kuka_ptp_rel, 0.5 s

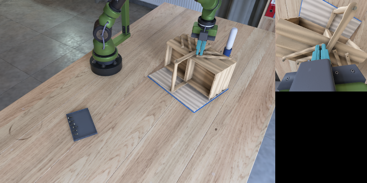R joints -38 28 -29 83 -12 87 55, 440 134 956, -1 0 -100, -95 -30 1, 6. Camera 708 -728 1533, -41 59 -69, 82 57 1

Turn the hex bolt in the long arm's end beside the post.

PTP_REL {A1 -0.04, A2 -0.25, A3 0.02, A4 0.38, A5 0.26, A6 -0.60, A7 0.25}
GRIP(19.9)
